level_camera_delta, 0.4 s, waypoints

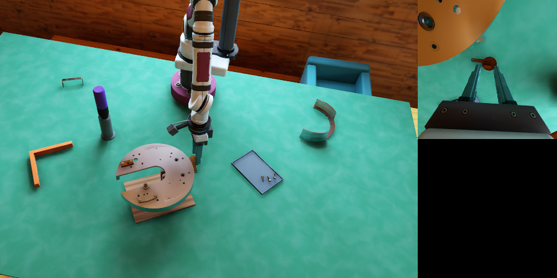R 34 1007 751, 0 100 0, -23 0 97, 30. Camera 1042, 6 77 63, 100 -7 0

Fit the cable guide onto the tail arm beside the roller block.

R500521500500502500500
